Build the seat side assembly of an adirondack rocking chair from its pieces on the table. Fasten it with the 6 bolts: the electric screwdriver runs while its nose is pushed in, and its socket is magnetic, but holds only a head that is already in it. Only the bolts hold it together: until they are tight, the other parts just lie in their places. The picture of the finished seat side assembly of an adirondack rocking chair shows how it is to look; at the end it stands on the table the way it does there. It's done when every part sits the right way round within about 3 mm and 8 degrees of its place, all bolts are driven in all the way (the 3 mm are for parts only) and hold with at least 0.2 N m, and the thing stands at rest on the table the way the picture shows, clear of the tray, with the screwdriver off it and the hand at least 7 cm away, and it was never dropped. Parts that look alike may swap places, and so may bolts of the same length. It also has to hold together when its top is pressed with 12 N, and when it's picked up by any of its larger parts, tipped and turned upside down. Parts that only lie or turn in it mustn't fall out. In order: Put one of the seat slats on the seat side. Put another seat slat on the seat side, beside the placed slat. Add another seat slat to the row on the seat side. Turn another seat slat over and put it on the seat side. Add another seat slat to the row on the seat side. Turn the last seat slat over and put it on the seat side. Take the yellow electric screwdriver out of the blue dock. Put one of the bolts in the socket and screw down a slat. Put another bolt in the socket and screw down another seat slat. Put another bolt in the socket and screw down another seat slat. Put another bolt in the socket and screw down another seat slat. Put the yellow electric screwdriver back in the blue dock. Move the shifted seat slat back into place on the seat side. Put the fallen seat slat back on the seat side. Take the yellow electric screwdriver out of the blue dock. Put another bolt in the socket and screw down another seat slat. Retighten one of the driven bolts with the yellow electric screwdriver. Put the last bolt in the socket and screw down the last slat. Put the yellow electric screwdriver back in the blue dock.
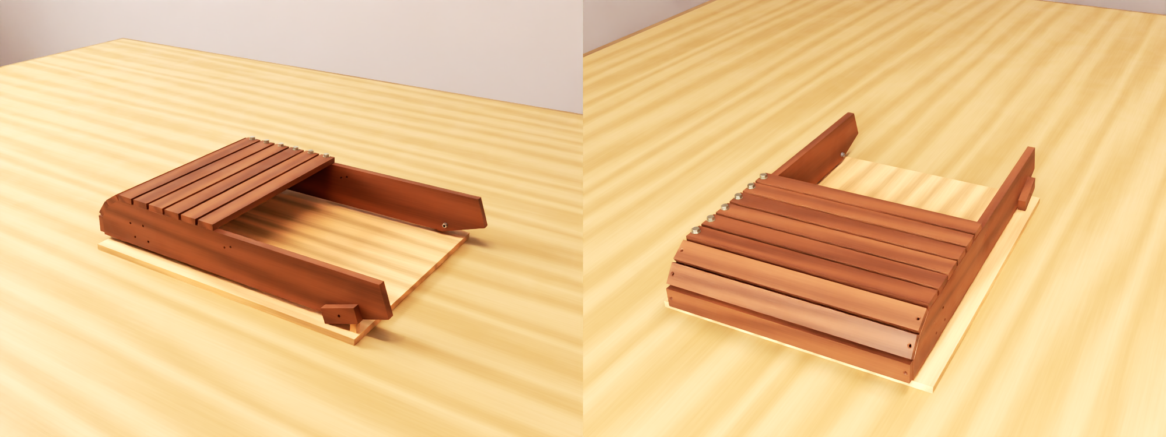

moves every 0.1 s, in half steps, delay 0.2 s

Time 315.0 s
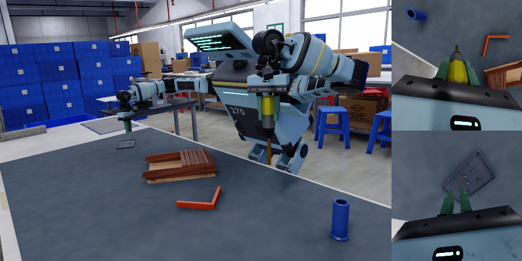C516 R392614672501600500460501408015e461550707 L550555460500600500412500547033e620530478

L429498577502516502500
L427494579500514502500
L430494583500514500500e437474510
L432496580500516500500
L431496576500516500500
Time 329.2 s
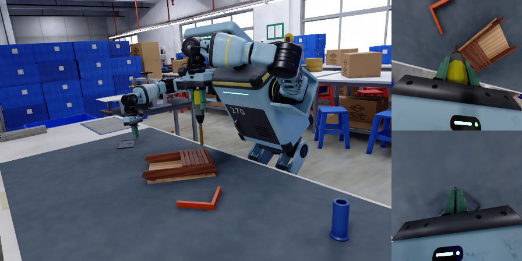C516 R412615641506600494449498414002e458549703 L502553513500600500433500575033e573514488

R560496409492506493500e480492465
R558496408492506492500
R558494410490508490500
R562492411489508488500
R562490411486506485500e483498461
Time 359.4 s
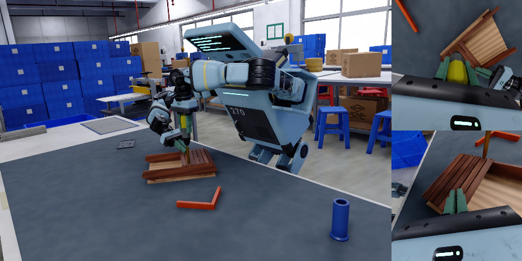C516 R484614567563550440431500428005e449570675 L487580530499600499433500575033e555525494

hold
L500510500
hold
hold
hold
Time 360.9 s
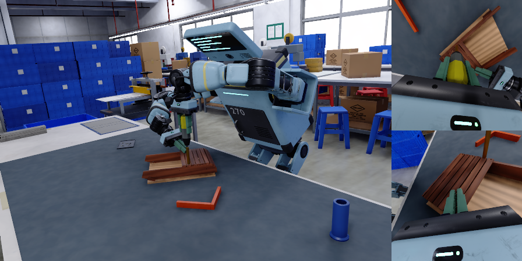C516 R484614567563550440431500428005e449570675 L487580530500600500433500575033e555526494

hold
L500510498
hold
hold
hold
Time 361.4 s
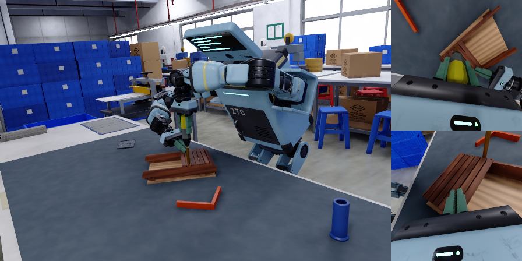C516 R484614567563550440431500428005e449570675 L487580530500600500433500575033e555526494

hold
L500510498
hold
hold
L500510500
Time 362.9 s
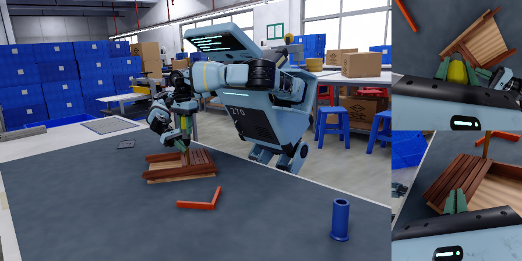C516 R484614567563550440431500428005e449570675 L487581530500600500433500574033e555526494

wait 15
R500508500 L500504498
L500500498
R500510500 L502492498
L502486500
L502480500
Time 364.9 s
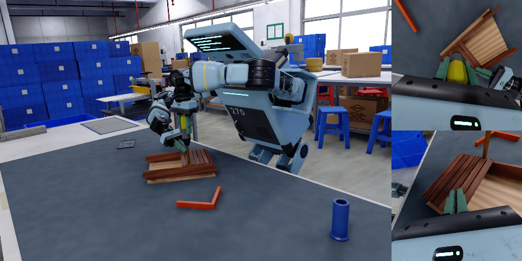C516 R484614567563549440431500428005e449570675 L486580530500600500433500575033e555526494

R500508502 L500470500
R497496505 L502462498
R490482510 L507450492e511472504
R480462521506502499500 L521440473
R471454537512506497500 L536436451
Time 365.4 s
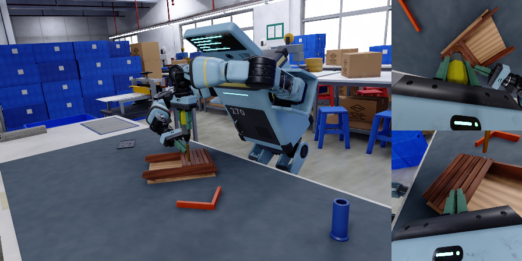C516 R484613567563550440431500428005e449570676 L487575530500600500433500574033e555523495

R459468556523514493500 L546438441
R448490573534522488500 L549442442
R440500583542528487500 L542448450e548482484
R436502583544530486504 L534458460
R433500586545532488500e519466549 L519474475
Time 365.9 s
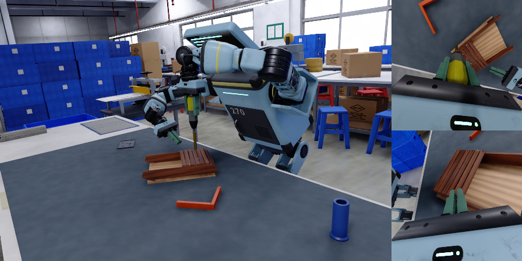C516 R474605579559557443424516437005e451561686 L497559518500600500433500574033e567518490

R429498587543532489500
R429498587541534489500 L500498500
R431498589541538491500
R433500586543540491500
R430502585543542493505e516484525
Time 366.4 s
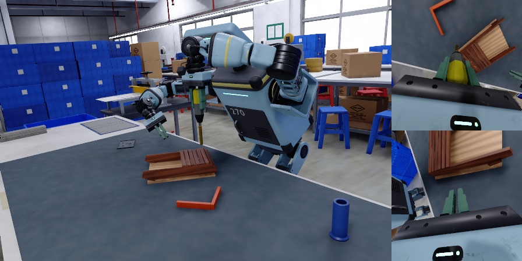C516 R454605605549573453413545480007e458553703 L501553512500600500433500575033e572516488

R428504581542546495500
R424504576542550495500
R420506575542554497500
R414506574541556499500
R410506567539560502500
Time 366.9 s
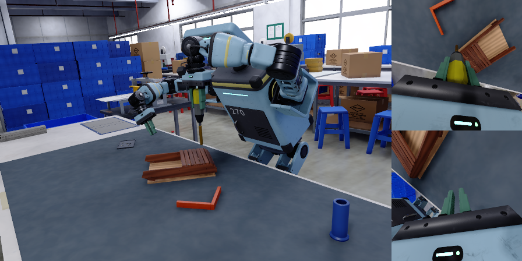C516 R434606627536587466420548537012e461551707 L501553512500600500433500574033e572516488

R405504562540564504500e488486480
R401504554538568506500
R400506548535572509505
R398508549534572513500
R398506549530572516500
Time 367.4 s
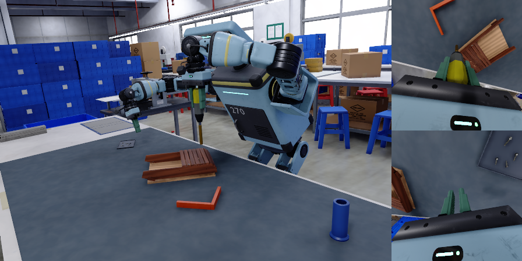C516 R409607645518597483459523588012e458548702 L501553512500600500433500574033e572515488

R415520543524562515500e479494460
R437536532518548515500 Le498502502
R465540516510528510500e489506480
R489538506
R495516497500500502503
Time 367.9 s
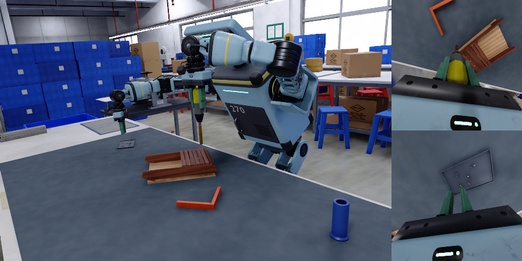C516 R388611655502600498510502599017e453548694 L501553512499600500433500575033e573515488

hold
R500502498500500502495
hold
hold
hold
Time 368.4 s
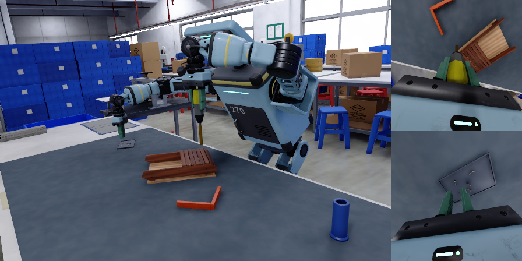C516 R386616656500600501514499599018e453549693 L501553512500600500433500574033e573515488

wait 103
R500506500
R502520498
R501536496500502500500
R501544496500504500500
R502542498
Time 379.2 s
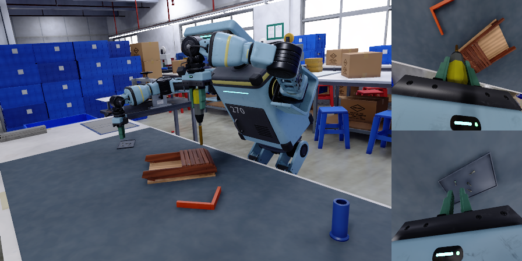C516 R387618656500600501514499599015e453550693 L501553512500600500433500574033e573515488

R502534498
R502524500
R502514500
R500506502
R498504500
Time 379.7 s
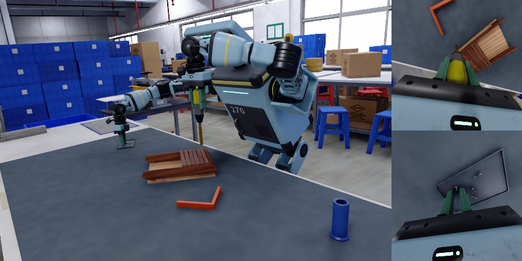C516 R387628655500600501516499599015e452553691 L501553512500600500433500574033e573515488

hold
R500502500
R500502502500500500497
hold
R500502502500500500497
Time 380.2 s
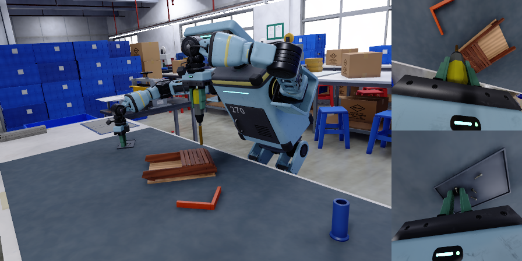C516 R387629655500600501516499599015e452554691 L501553512500600500433500574033e573515488

hold
R500502500500500500497
hold
R500502502500500500497
hold
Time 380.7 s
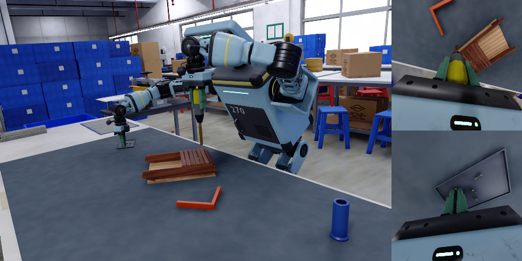C516 R387629655500600500516500599005e452554691 L501553512500600500433500574033e573515488

hold
hold
hold
R500502502500500498507
hold
hold
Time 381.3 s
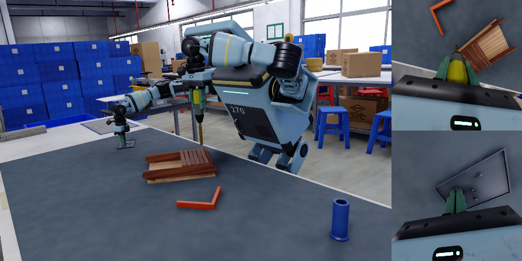C516 R387629655500600500516500599002e452554691 L501553512500600500433500574033e573515488

hold
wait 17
R500496500
R500484498
R503464495500498500500
R515442493500490500500
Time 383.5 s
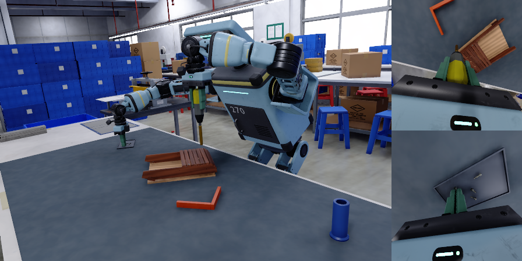C516 R387629655501600500516500599002e452554691 L501553512500600500433500574033e573515488

R533436485498476498500
R561454468495454497500
R583472457493436495500
R596478453491428496500
R600482454489428496500e522492534
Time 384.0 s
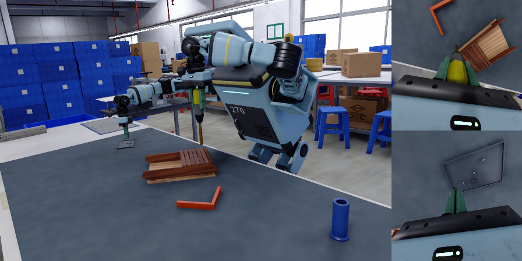C516 R397616650502600498490502599002e455550697 L501553512500600500433500574033e573515488

R598484454489426496500 Le498500500
R600484454487424497500e515496521
R600488454487426497500
R595484447484430499500
R594490443481432498500
